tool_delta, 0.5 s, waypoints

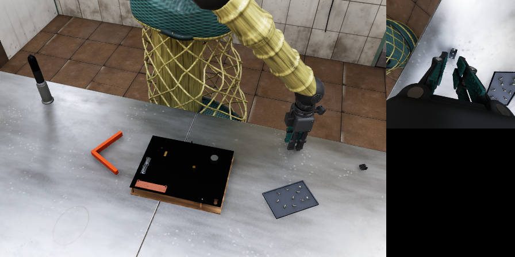R 345 954 838, 0 100 0, 7 0 -100, 23. Base. Camera 1762, 0 73 69, 100 0 0

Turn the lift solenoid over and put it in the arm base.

R501500518500500499499 B500500500
